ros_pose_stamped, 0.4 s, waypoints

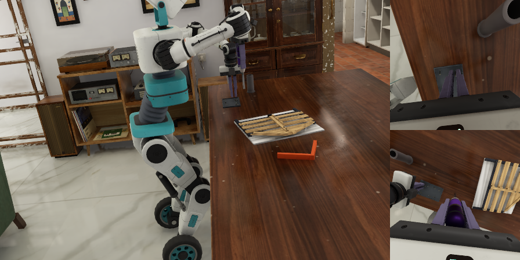R 427 -28 236, 0 -1 -100, 0 -100 1, 35. L 429 170 32, 0 0 -100, 97 -24 0, 9. Base. Camera -128 -1794 663, 14 92 -37, 97 -20 -13
right_pose: {position: {x: 0.4266, y: -0.0283, z: 0.2360}, orientation: {x: 1.000, y: 0.002, z: 0.000, w: 0.003}}
right_gripper: {position: 0.0353}
left_pose: {position: {x: 0.4289, y: 0.1700, z: 0.0322}, orientation: {x: -0.786, y: -0.618, z: -0.002, w: 0.001}}
left_gripper: {position: 0.0091}
base: {forward: 0.0000, left: 0.0000, turn_left: 0.000}

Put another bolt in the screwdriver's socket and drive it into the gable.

right_pose: {position: {x: 0.4264, y: -0.0282, z: 0.2372}, orientation: {x: 1.000, y: 0.002, z: 0.000, w: 0.003}}
right_gripper: {position: 0.0004}
left_pose: {position: {x: 0.4312, y: 0.1703, z: 0.0261}, orientation: {x: -0.813, y: -0.583, z: 0.003, w: 0.002}}
left_gripper: {position: 0.0191}
